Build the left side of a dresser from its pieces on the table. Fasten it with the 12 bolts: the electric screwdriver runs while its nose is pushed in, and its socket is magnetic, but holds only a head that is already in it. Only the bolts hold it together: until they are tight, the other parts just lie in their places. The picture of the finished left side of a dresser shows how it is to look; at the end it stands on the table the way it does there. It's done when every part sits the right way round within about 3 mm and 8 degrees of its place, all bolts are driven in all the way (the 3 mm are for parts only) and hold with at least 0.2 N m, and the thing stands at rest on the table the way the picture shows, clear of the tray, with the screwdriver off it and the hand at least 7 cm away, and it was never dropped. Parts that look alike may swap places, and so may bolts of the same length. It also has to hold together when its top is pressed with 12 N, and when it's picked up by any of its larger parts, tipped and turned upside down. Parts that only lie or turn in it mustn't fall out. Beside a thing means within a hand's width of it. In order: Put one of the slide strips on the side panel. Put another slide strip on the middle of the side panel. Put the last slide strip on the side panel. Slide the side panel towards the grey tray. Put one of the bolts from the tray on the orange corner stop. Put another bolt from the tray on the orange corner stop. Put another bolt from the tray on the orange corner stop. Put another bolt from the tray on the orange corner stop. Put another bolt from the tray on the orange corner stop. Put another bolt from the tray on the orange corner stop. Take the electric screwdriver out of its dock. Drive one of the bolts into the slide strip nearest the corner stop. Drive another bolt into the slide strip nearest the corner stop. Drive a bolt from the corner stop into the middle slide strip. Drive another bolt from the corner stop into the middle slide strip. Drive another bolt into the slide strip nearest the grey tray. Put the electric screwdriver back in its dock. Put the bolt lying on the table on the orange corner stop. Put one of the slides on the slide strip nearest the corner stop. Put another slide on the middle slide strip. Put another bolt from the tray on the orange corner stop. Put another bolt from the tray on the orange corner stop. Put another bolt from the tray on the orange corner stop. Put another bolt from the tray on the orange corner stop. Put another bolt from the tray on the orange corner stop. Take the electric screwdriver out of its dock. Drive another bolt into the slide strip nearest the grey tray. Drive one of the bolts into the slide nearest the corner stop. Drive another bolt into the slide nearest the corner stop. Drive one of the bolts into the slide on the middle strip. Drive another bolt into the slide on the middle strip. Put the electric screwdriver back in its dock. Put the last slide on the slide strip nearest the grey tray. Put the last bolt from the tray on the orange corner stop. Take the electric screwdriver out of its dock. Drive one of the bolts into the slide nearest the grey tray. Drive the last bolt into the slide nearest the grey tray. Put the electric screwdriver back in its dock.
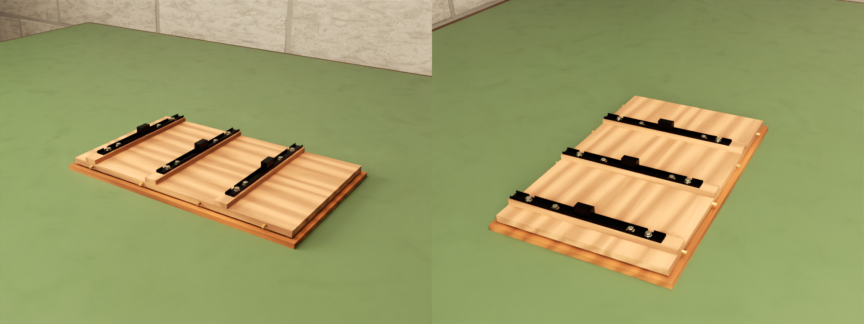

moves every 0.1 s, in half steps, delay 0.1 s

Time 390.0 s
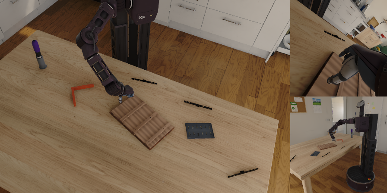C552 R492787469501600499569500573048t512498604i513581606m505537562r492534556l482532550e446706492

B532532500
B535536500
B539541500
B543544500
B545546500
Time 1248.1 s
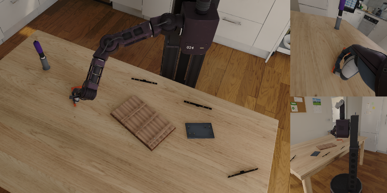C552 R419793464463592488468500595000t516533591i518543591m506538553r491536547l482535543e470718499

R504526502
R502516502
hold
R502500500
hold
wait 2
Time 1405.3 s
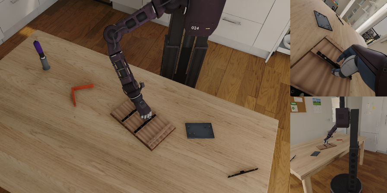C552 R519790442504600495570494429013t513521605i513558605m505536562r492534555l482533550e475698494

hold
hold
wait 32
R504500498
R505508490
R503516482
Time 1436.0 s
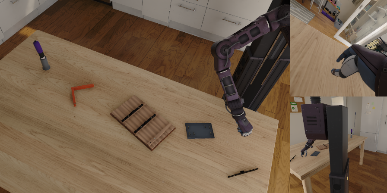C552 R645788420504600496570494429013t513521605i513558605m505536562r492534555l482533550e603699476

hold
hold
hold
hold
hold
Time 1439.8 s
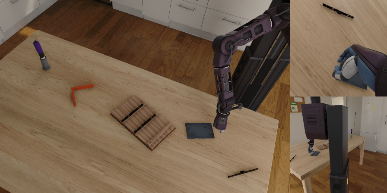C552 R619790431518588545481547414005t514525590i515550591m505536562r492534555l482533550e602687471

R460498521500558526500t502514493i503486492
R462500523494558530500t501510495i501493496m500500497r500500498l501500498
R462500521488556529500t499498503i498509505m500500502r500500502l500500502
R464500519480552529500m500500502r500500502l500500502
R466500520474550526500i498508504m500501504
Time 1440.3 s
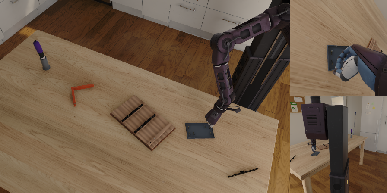C552 R609790435516593533435536433000t515532588i517544589m505536559r492534554l483533548e600687475

R471500518470544524500t500498502r500500501
R473504516468538520500
R481514513471528516500
R487530511481518511500e508524495
R496538506490510505500
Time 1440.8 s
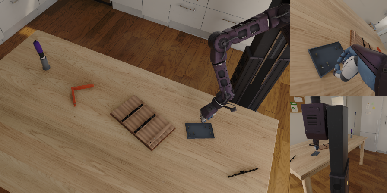C552 R602792438507600507413509452002t514529591i516550592m505537562r492534555l483533550e599691480

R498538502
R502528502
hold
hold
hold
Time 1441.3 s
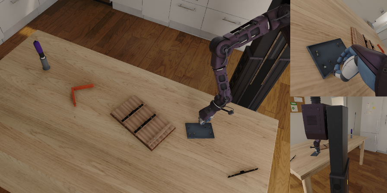C552 R601799439505600504411506454002t514529591i516550592m505537562r492534555l483533550e601696478

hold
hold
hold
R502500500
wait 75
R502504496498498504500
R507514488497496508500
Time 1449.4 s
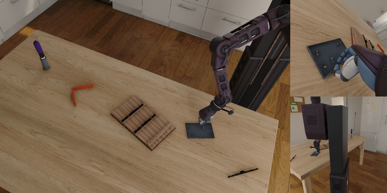C552 R601799439505600504411506454002t514529591i516550592m505537562r492534555l483533550e601696478

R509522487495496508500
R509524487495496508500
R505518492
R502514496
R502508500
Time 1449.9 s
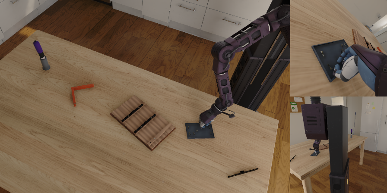C552 R602804436500600501412500452002t514529591i516550592m505537562r492534555l483533550e605701475

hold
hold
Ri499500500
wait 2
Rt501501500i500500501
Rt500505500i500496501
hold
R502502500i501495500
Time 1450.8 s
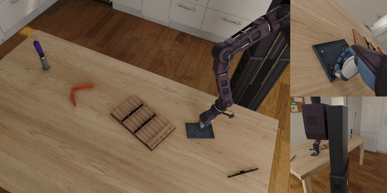C552 R602804436500600501412500452000t515532590i515548591m505537562r492534555l483533550e605702475

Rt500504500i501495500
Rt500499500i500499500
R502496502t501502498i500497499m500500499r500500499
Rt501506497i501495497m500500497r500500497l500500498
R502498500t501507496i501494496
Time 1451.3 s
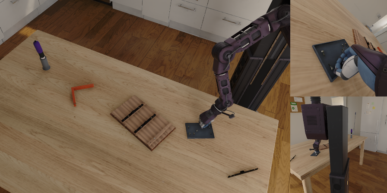C552 R602804436500600501412500452000t515534590i516544591m505537562r492534555l483533550e605702475

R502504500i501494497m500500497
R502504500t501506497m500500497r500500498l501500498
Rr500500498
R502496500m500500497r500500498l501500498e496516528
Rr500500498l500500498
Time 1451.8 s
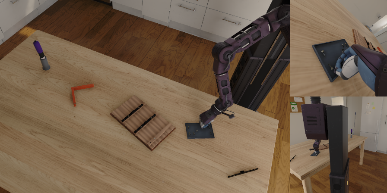C552 R602805436500600501412500452000t514535590i516543591m505537557r492534551l483533546e605702475

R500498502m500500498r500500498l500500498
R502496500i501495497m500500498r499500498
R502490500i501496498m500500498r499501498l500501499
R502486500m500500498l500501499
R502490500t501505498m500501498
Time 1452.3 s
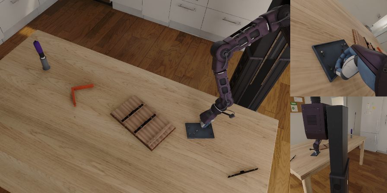C552 R602803436500600501412500452000t514535590i516543591m505537554r491534548l482533544e604703479

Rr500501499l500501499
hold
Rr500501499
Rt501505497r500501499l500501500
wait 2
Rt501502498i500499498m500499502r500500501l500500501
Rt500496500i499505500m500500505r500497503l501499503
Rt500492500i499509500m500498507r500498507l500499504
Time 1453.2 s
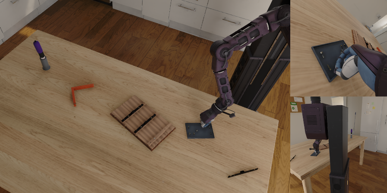C552 R602802436500600501412500452000t515535590i516544591m505538554r492536547l482535543e604702479

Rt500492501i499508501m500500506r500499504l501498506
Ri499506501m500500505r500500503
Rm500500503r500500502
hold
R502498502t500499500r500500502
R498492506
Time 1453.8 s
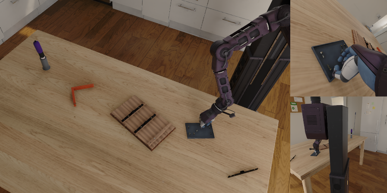C552 R602803436500600501412500452006t515527591i515553592m505537562r492534554l482533550e604702479

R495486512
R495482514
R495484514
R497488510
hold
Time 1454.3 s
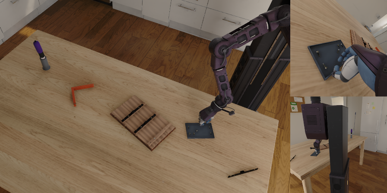C552 R601800438500600501412500452007t515526591i515553592m505537562r492534555l482533550e602700481

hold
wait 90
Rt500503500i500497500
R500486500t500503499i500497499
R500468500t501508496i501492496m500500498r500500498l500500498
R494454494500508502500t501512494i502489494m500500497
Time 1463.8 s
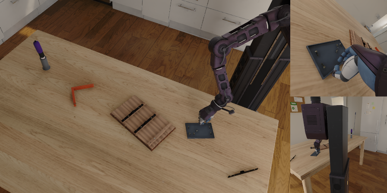C552 R601799439500600501412500452004t515528591i515551592m505537562r492534555l482533550e601699482

R485452489500518502500r500500497
R472468476498532502500t501506498i501495498m500500497l501500498
R458488469498546504500t500494503i499506504m500500502r500500502l500500502
R455498462500554506500t499494503m500500502l500500502
R455500464500554506500
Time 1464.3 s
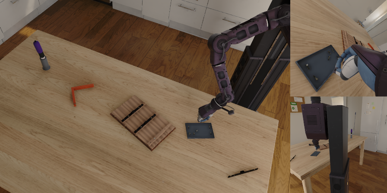C552 R595790435498600500405498469000t515535588i516545589m506537559r492534552l483533548e600695481

R460502469500546504500m500500502l500500501
R468508474500538504500r500500501e525520460
R481522485502524502500
R492536493
R500540500500502502500
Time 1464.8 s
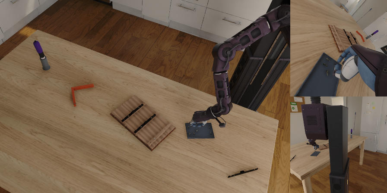C552 R586792428496600501400496505002t514529590i515550592m506536562r492534555l482533550e605700473

R502534502
R502520500
hold
hold
hold
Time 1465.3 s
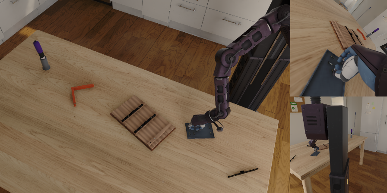C552 R585800428495600502400495506002t514529590i515550592m506536562r492534556l482533550e610706470

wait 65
R502502498
R501508490
R501514486
R501516486
R503516490
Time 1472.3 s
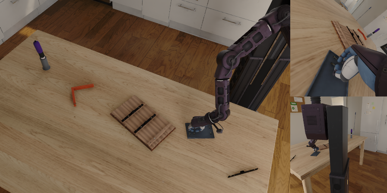C552 R585801426495600502400495506002t514529590i515550592m506536562r492534556l482533550e611707469

R500512494
R502508498
R502504502
hold
hold
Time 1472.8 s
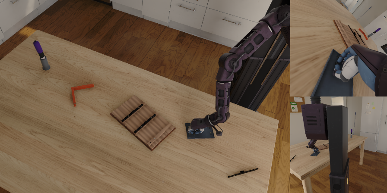C552 R585804425495600502400495506002t514529590i515550592m506536562r492534556l482533550e614710467

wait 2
Rt500501500i500499500
Rt500502499i500498499r500500499
Rm500500498r500500498l500500499
Rl500500498
Rm500500498r500500498
R502498500500500498500
R504498498498500496500m500500499r500501499
R506500496498500494500
R508500497
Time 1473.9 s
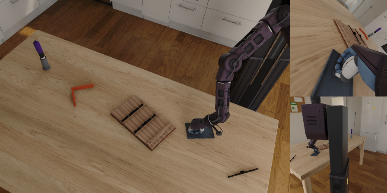C552 R585804424496600501400496506000t514531589i515548591m506536560r492534553l482533548e614710468

R508500499500500496500l500501499
R508500499500500494500
hold
hold
Rt500501500
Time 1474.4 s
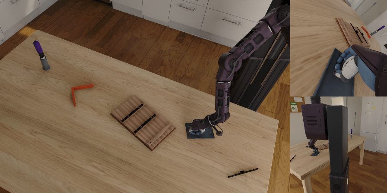C552 R587804424501600501400500506000t514531589i515548591m506536559r492535553l482534547e614710468

hold
hold
Ri500499500
hold
R502500500
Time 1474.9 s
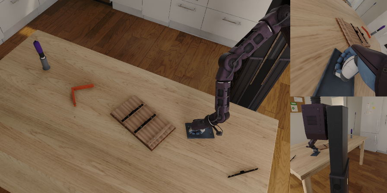C552 R587804424501600501400501506000t514532589i515548591m506536559r492535553l482534547e614710468

hold
R502502500
hold
hold
hold
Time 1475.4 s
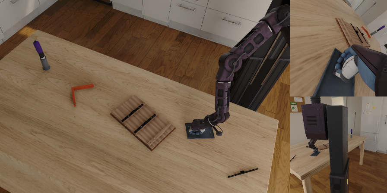C552 R587805424500600501400500506000t514532589i516547590m506536559r492535553l482534547e614710467

hold
hold
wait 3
Re503516516
Rt500501500
Rt501504499i501497499m500500499r500500499
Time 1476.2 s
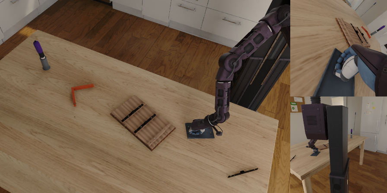C552 R587805423501600501400501506000t514532589i516547590m506536559r492535553l482534547e614711468

Rt501506497i501495498m500500497r500500498l500500498
hold
Rm500500497r500500498
Rt500504499m500500497r500500498l500501498
Rr500500498
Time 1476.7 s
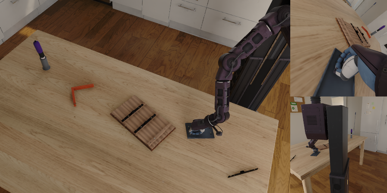C552 R587805424501600501400500506000t515534588i516546590m506536556r492535551l482534545e615712470

Rr500500498
Ri501495498m500501499r500501498l500501498
Rm500501499
hold
Rm500501499r499501499
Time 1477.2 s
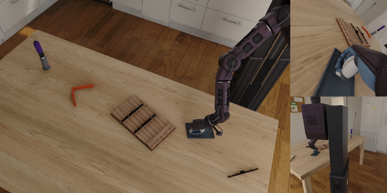C552 R587805424501600501400500506000t515534589i516545590m506537554r492535548l482535543e614712470

hold
Rt501504498
Re504524522
hold
hold
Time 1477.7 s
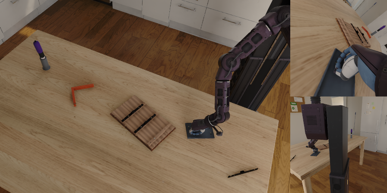C552 R587805423501600501400501506000t515534589i517545590m506538553r491536547l481536542e615713471

R502502502
hold
hold
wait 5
Re505510508
R502500502
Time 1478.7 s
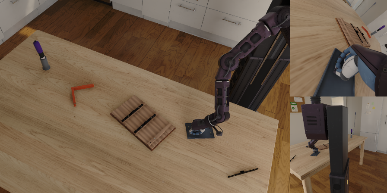C552 R587805423501600501400500506000t515534589i517545590m506538553r491536547l481536542e615715472

R502496502t501503499i500496498
R502492502
R500488502
R500486504t500502499i500497498
Rt500503499i501496498
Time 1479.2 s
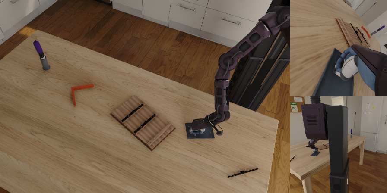C552 R587804424501600501400501506000t515534589i516545590m506538553r491536547l481536542e614715474

hold
R502498500
hold
hold
hold
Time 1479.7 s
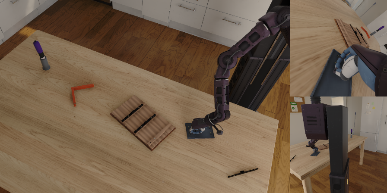C552 R587802424501600501400501506000t515534590i516545591m506538553r491536547l481536542e613714475

hold
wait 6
R502492500
R502480500
R502464502
R502450502
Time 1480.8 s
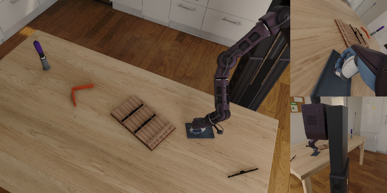C552 R587801424501600501400501506000t515534590i516545591m506538553r491536547l481536542e612713475

R502446502
R502448500
R502456500
R502464498
R500476500
